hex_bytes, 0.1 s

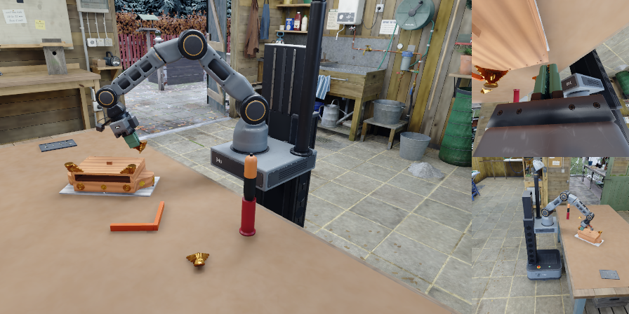R -362 410 1085, 38 93 5, 3 -6 100, 3. Base. Camera 549, 1 39 92, 100 -3 0

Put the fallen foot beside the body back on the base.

81C7E98468047F77CFFF2800800800
